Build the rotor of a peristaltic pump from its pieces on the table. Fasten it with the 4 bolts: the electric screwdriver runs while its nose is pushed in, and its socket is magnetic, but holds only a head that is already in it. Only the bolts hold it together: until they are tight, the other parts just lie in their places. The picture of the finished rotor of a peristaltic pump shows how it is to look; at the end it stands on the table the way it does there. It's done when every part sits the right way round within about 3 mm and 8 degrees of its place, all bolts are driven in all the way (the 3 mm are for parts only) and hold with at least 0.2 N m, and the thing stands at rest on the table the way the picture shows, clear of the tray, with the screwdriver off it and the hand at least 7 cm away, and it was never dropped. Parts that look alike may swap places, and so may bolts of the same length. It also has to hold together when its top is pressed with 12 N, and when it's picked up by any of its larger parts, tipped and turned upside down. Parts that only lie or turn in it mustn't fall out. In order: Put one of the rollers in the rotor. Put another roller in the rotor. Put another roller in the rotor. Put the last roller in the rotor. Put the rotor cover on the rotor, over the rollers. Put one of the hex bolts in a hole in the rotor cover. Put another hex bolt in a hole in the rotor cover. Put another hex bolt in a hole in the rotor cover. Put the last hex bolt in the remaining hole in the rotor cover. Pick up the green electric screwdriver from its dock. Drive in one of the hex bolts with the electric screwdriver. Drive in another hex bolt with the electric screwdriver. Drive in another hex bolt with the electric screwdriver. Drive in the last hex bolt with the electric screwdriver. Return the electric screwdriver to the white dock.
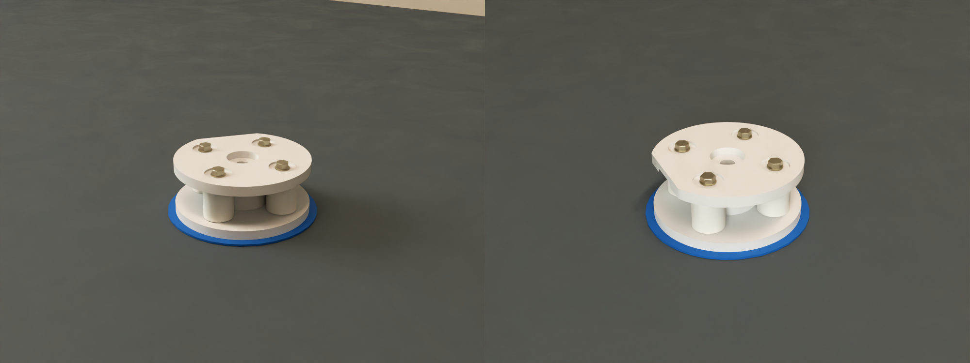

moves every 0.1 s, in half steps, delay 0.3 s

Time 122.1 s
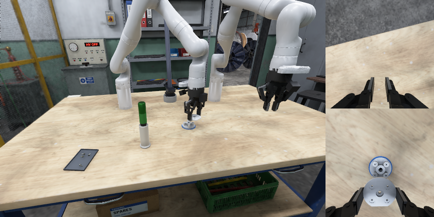C523 R538584421499600498573502568065e486452450 L608561395501600501400501508024e582447460

R480524523502500499500
R485524521
R490522514502500499500
R494518506
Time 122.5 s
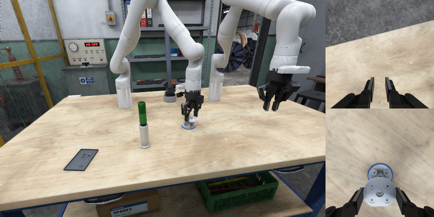C523 R535588425500600498573501569065e484452449 L608561395501600501400501508024e582447460

R498514501
R499512502
R499508502
R500504500
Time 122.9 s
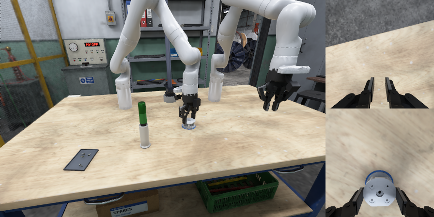C523 R533593427500600500573500568065e485453447 L608561395501600501400501508024e582447460

hold
hold
R500502500
hold
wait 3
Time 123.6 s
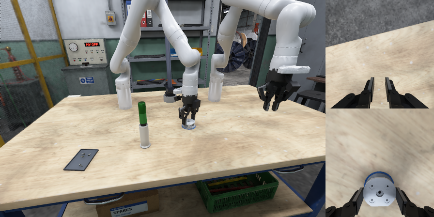C523 R533594427501600500573500569065e485454447 L608561395501600501400501508024e582447460

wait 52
R500502500500500500514
hold
hold
hold
R500496500
R500490500
R500480500
